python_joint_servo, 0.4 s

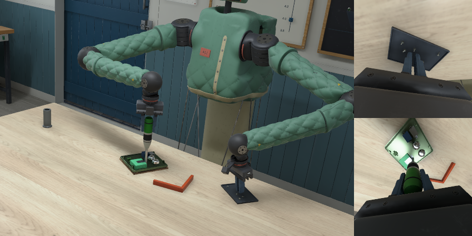R joints 75 27 -84 108 77 -93 41, 689 29 190, 0 0 -100, -62 78 0, 36. L joints 62 70 -87 112 75 -83 -161, 599 450 29, -18 8 -98, -42 -91 0, 8. Torso joints 715. Base. Camera 2083 1066 898, -79 -51 -35, -57 82 9
right.servo_j([1.316, 0.479, -1.462, 1.884, 1.347, -1.621, 0.718])
right.gripper.move(0.036)
left.servo_j([1.091, 1.216, -1.526, 1.953, 1.317, -1.450, -2.810])
left.gripper.move(0.008)
torso.move(0.715)
base.move(0.000, 0.000, 0.000)

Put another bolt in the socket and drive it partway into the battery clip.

right.servo_j([1.312, 0.480, -1.464, 1.885, 1.343, -1.619, 0.718])
right.gripper.move(0.026)
left.gripper.move(0.009)
